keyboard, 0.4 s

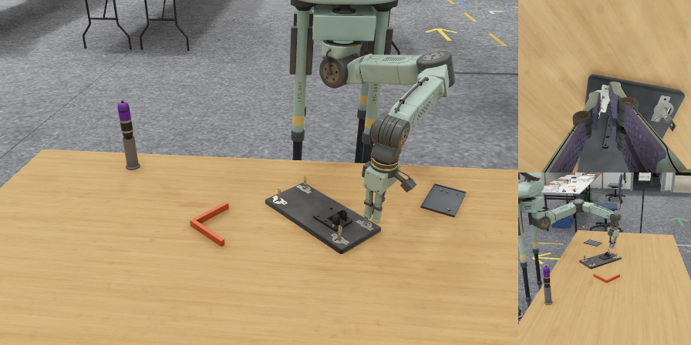R 294 717 1039, -2 99 10, -67 7 -74, 10. Base. Camera 788, 0 50 87, 100 1 0

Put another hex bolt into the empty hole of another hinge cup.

> d38 r18 w27 k1 q17 l2 z2
